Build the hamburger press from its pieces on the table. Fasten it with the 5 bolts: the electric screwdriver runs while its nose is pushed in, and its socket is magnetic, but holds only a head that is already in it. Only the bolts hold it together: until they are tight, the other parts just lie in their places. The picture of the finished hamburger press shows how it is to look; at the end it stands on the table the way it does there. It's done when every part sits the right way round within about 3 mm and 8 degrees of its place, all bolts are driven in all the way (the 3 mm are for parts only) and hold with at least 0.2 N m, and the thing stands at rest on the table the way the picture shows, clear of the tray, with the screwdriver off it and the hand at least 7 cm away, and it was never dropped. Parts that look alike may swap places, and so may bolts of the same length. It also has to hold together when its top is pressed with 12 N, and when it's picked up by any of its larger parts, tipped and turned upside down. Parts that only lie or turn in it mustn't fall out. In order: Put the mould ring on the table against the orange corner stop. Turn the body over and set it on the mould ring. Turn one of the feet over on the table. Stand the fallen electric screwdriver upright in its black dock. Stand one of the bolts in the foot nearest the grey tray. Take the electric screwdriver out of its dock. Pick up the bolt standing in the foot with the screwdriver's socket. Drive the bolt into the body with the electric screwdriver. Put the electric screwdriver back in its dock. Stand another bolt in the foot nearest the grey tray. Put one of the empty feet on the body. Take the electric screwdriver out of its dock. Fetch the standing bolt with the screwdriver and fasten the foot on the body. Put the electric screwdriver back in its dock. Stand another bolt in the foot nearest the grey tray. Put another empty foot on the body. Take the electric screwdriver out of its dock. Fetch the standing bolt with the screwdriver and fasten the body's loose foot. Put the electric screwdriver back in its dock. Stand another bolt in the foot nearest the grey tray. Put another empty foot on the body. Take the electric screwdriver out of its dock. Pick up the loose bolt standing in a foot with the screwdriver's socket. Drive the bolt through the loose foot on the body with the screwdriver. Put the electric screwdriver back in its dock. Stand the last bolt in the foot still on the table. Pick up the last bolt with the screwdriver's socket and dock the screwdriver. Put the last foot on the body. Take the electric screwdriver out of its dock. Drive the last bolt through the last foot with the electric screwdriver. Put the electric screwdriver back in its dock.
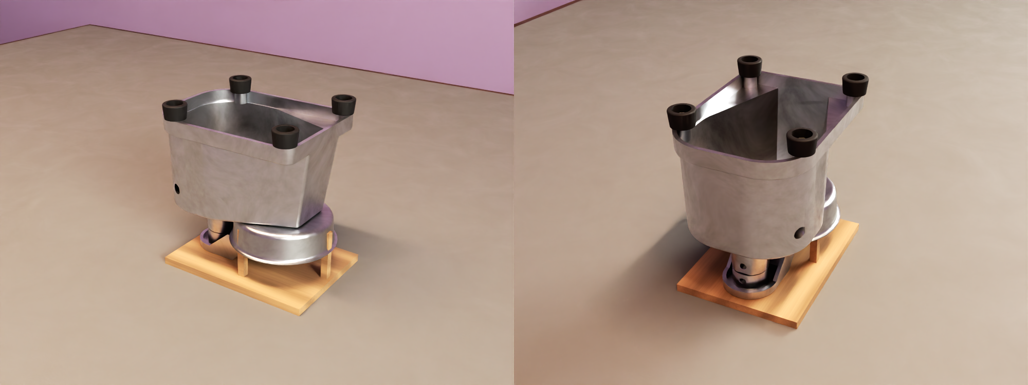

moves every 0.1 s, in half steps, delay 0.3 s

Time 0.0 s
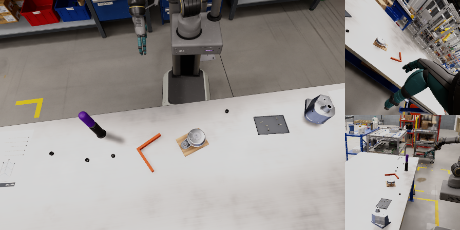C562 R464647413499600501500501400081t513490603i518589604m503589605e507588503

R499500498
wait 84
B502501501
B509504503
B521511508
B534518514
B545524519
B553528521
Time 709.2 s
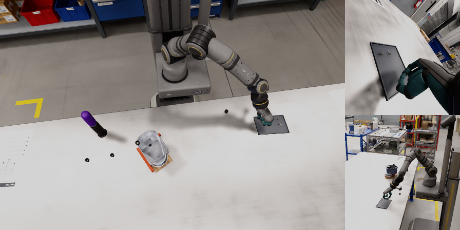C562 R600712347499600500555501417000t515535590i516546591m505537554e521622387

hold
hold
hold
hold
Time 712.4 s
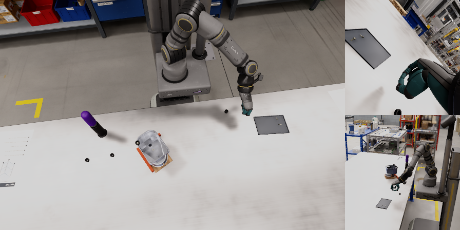C562 R576702357500600501505501400000t515535590i516546591m505537555e512609405

R433528527501532502500
R451538519501522502500
R470538512
R485528506
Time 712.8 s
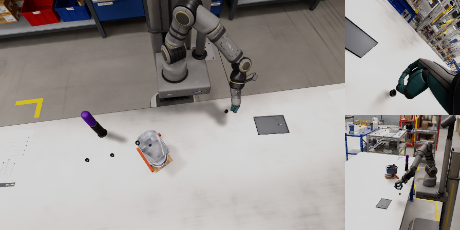C562 R564703363500600500481501402000t515535590i516546591m505537555e510607410

hold
hold
R497500499
hold
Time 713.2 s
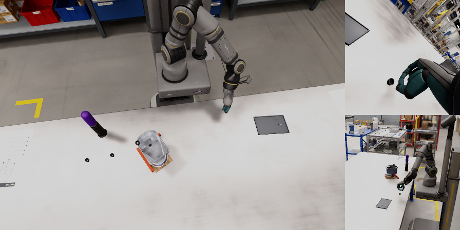C562 R558709365500600501472501404000t515535590i516546591m505537555e510607409

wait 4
R499502498
R502506499
R505514497
R507518496
R509522495
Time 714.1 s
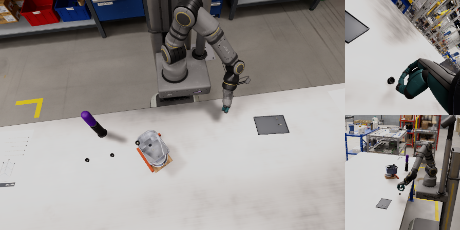C562 R558709365500600501472501404000t515535590i516546591m505537555e510607409

R507520496
R505518497
R504514498
R501510497
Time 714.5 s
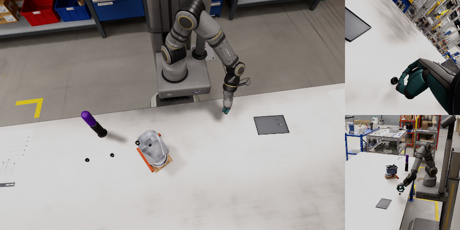C562 R559712365500600501472501404000t515535590i516546591m505537555e512608406

hold
hold
hold
hold
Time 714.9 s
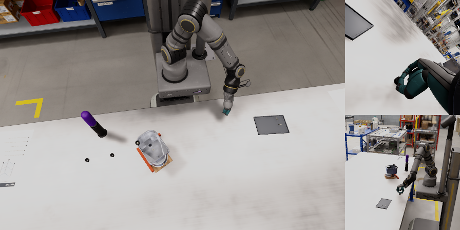C562 R560715365500600501472501404000t515535590i516546591m505537555e514610404

hold
hold
R498498501
hold
hold
R498498501
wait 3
